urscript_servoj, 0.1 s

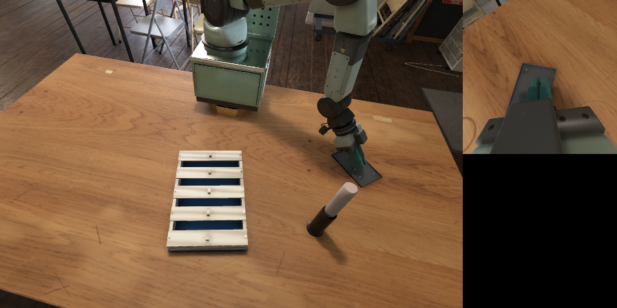R joints -59 62 8 112 11 -39 -12, 245 487 50, 35 62 -70, 87 -49 0, 6. Camera 777 154 651, -61 -11 -79, -22 97 4
servoj([-1.0375, 1.0749, 0.1368, 1.9545, 0.1860, -0.6886, -0.2023])
rq_move(239)

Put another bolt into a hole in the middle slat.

servoj([-0.9478, 1.0026, 0.1267, 2.0194, 0.1470, -0.5539, -0.1949])
rq_move(255)
